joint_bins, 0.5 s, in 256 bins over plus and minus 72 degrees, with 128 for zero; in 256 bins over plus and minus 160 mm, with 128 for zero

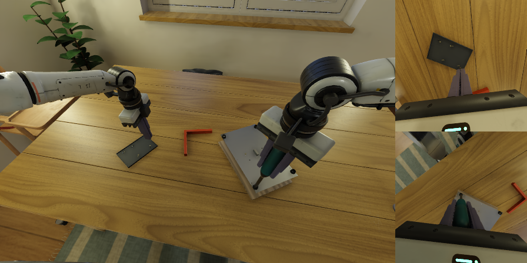R joints 113 46 -115 124 -81 75 -57, 364 -180 956, 0 0 -100, 76 64 0, 31. L joints 88 32 -110 69 -80 68 115, 560 221 834, -1 -7 -100, 99 -17 0, 2. Torso joints 386. Base. Camera 147 3 1351, 65 2 -76, 4 -100 0

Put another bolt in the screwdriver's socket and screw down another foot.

127 128 127 128 126 127 128 1 127 126 130 127 127 132 93 0 128 128 128 128
